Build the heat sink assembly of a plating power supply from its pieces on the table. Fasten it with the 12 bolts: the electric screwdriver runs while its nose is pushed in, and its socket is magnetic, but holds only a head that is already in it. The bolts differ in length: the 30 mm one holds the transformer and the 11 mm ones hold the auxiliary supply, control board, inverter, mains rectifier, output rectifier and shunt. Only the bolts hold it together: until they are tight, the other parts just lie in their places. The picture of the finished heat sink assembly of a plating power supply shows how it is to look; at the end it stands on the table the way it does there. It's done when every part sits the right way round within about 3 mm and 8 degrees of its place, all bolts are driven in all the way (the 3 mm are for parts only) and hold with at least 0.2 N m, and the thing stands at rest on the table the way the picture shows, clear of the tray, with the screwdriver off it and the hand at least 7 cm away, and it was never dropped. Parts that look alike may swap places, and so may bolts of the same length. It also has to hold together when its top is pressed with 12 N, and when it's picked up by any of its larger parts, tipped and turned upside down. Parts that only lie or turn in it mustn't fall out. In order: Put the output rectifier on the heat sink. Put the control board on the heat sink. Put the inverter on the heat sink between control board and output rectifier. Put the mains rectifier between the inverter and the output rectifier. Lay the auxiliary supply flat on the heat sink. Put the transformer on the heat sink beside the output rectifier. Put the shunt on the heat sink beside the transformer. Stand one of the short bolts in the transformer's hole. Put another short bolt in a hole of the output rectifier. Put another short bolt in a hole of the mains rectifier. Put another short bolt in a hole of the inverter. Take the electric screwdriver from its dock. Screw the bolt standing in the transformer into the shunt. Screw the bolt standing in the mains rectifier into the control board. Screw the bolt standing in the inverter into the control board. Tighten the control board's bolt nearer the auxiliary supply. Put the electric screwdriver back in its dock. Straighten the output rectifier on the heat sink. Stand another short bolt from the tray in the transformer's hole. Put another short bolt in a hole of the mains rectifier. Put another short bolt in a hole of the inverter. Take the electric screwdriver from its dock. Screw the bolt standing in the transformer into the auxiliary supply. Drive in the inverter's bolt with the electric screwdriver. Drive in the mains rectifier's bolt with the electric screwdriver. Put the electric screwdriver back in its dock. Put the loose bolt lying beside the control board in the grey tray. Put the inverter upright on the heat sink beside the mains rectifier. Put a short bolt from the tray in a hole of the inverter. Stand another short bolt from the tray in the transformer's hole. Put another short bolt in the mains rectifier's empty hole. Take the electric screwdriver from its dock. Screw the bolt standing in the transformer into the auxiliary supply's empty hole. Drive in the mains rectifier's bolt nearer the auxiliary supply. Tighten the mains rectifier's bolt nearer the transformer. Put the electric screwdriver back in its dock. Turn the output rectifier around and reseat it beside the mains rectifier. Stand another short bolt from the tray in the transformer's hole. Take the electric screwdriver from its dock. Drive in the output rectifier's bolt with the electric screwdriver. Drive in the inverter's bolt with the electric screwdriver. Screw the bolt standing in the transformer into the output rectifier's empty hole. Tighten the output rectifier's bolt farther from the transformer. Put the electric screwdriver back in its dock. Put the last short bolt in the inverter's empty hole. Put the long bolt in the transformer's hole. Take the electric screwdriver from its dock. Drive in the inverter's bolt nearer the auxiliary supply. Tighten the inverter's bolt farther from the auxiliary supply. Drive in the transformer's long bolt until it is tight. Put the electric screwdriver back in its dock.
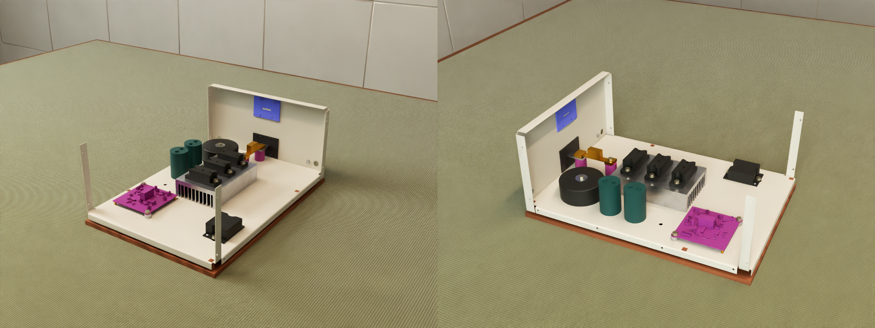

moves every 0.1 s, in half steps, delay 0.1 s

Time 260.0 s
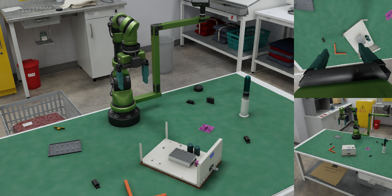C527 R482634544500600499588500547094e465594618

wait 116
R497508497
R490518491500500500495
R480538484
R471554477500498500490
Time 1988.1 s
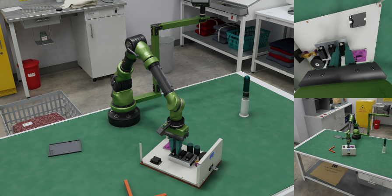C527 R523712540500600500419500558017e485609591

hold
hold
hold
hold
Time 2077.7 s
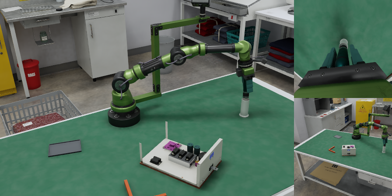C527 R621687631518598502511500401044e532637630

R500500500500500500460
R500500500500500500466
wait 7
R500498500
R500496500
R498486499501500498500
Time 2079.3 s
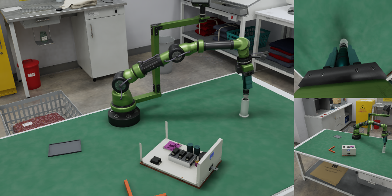C527 R620681632522598502511500401032e530634630

R480432496503500484500
R476432495503500484500e445432481
R474438496502500486500
R475450499502500488500
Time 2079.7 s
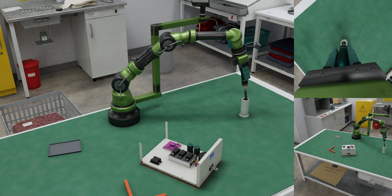C527 R616667631533594504511500401032e520619627

R482466499500500492500
R490482499
hold
hold
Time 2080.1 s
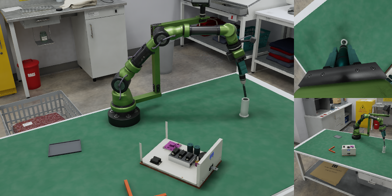C527 R612661631538593504511500401032e513612626

hold
R500498500501500498500
hold
R500498500
hold
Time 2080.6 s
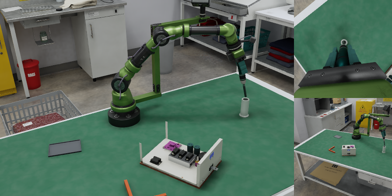C527 R613661631538592504511500401032e512611626

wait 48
R495498494500502500500
R488498486499502502500
R472498467499506502500
R457500449501510504500
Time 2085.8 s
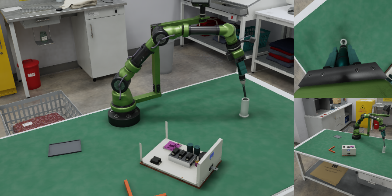C527 R611661629538593504510500400032e511611625

R443500433501512504500
R437502425500512506500
R433502424500512506500
R435502426500514506500
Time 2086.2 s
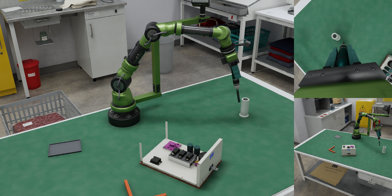C527 R600662616535594501502500400032e502604622

R435502424500514506500
R433502424502514507500
R431502425500514506500
R433504425500514506500
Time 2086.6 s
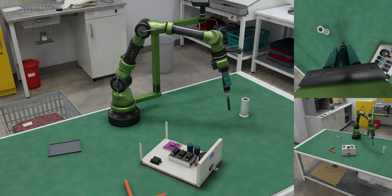C527 R586662600531595499492501400032e493600620

R433506425500514506500
R434506428500512506500
R432504427500512506500
R433500425500514506500
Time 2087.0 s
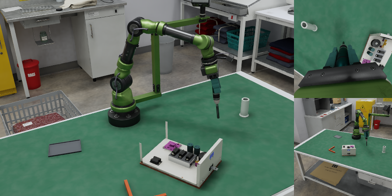C527 R572664584527596496482501402032e486597619

R433500424500514506500
R435500424500514506500
R435502424500514506500
R435504426500514506500
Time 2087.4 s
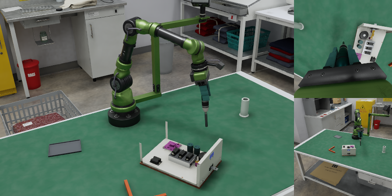C527 R557664568522597494472500404032e482597617

R435504426502514507500
R433506425501514504500
R437504431501512504500
R446502438500510506500
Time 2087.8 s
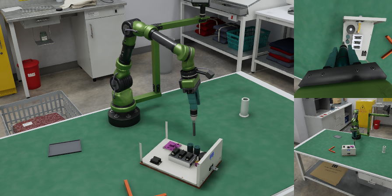C527 R543666552517598493462500407032e481597613

R458500452499508504500
R472498467499506502500
R484498483
R493498494499502502500
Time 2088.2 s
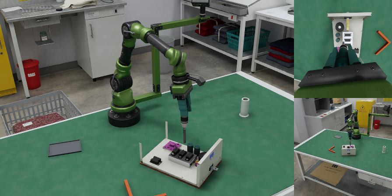C527 R534666541514599492456499410032e481598609

hold
hold
hold
hold
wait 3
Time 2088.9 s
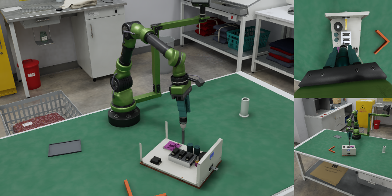C527 R533666540513599491456498410032e481598609

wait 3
R502500501
R504508499
R507516498
R507526496
R507528496
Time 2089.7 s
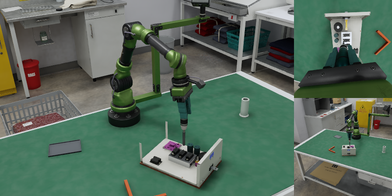C527 R534668540513599491456498410032e482599608

R507522498
R504512499
hold
hold
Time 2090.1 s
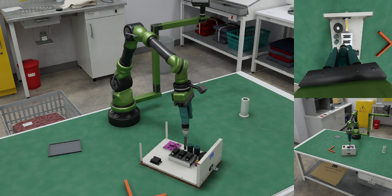C527 R535673540513599491456498410032e483600607

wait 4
R500496500
hold
hold
R498498499
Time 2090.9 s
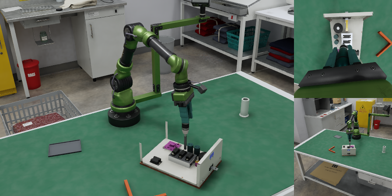C527 R535673540513599491456498410032e483600607

hold
hold
R500500500
R500504500
R500506500
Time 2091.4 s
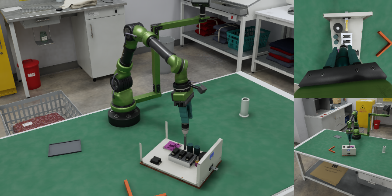C527 R535673539513599491456498410032e483600607

R500506500
R500504500
R500504500
R500504500
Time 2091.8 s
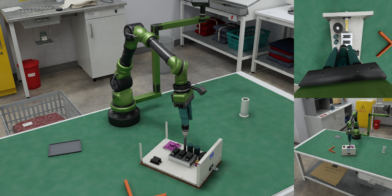C527 R535674539513599491456498410032e483600606

R500506500
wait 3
R499502502
hold
hold
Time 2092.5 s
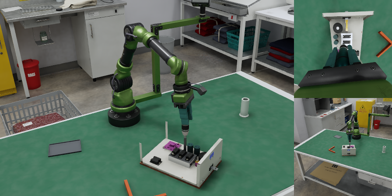C527 R535674540513599491456498410032e483600606

hold
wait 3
R500500500
R501508498
R500514500
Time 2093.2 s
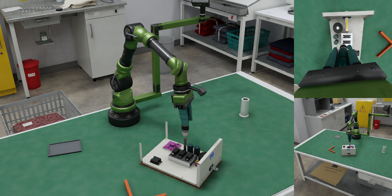C527 R535675540513599491456498410032e483600606

R500512500
R500512500
R500514500
R500514500
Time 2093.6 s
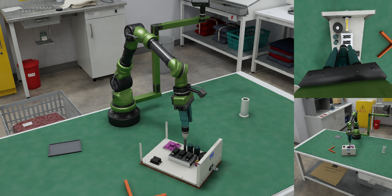C527 R535677540513599492456498410032e484600606

R498514499
R500514500
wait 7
R500506500
R500498500
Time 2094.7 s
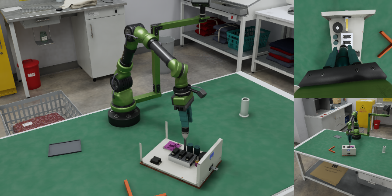C527 R535677539513599492456498410032e484600606

R500496500
R500502500
hold
hold
R500502500
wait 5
Re514502508
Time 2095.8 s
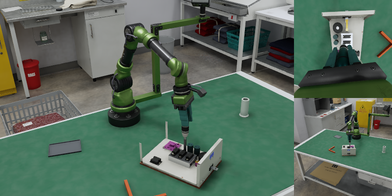C527 R535676540513599492456498410032e484600606

hold
hold
hold
hold
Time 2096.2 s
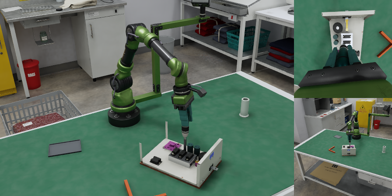C527 R535676540513599492456498410032e485600607

hold
hold
hold
hold
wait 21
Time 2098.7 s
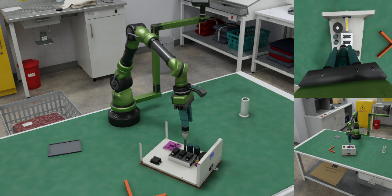C527 R535676539513599492456498410032e485600607

hold
hold
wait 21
R500500500
R500496500
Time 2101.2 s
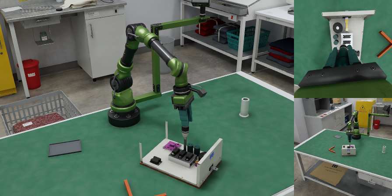C527 R535676539513599492456498410032e485600607

R499488502
R499478502
R498472499
R492474498
R478478496
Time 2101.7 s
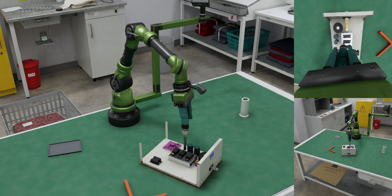C527 R535673540513599491456498410032e485600608

R464480493
R448480491
R443480489
R454486492
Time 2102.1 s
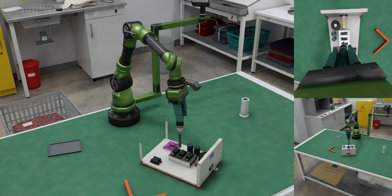C527 R528669538513599491456498410032e481598610

R472490496502498501500
R486494498
R494498498500500500500
hold
